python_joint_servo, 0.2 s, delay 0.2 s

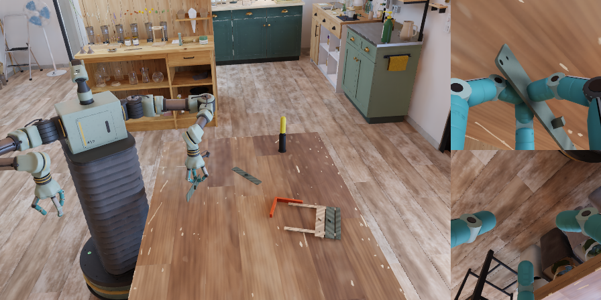R joints 107 64 -105 130 -116 103 138, 368 -290 175, -1 0 -100, 26 97 0, 64, tips 0 -40 142, 35 20 142, -35 20 141. L joints 85 67 -96 118 -126 90 70, 429 334 81, 10 -5 -99, 72 70 4, 1, tips 0 10 131, 6 -5 130, -6 -5 130. Torso joints 319. Base. Camera 1760 -287 1112, -74 44 -51, 54 84 -6
right.servo_j([1.874, 1.108, -1.836, 2.272, -2.024, 1.800, 2.413])
right.gripper.move(0.064)
right.move_thumb(0.000, -0.040, 0.142)
right.move_index(0.035, 0.020, 0.142)
right.move_middle(-0.035, 0.020, 0.141)
left.servo_j([1.476, 1.171, -1.678, 2.057, -2.205, 1.566, 1.215])
left.gripper.move(0.001)
left.move_thumb(0.000, 0.010, 0.131)
left.move_index(0.006, -0.005, 0.130)
left.move_middle(-0.006, -0.005, 0.130)
torso.move(0.319)
base.move(0.000, 0.000, 0.000)

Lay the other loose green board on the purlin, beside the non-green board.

right.move_middle(-0.035, 0.020, 0.142)
left.servo_j([1.549, 1.229, -1.663, 2.172, -2.185, 1.496, 0.765])
left.gripper.move(0.000)
left.move_thumb(0.000, 0.003, 0.126)
left.move_index(-0.001, 0.000, 0.125)
left.move_middle(0.001, 0.000, 0.124)
